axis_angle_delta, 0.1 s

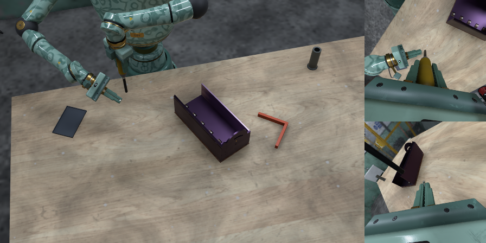R 468 -46 143, 31 85 -42, 78 -48 -39, 2. L 464 -6 338, 0 0 -100, 68 73 0, 30. Base. Camera 1626 325 1621, -58 -6 -81, -6 100 -3

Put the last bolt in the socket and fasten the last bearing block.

right position: -0.7 1.9 0.8; rotation: 0.06 -0.93 0.35 15.0; gripper: 0.0
left position: 0.0 0.0 0.1; rotation: -0.62 -0.09 -0.78 0.2; gripper: 0.0
base: 0.0 0.0 0.0
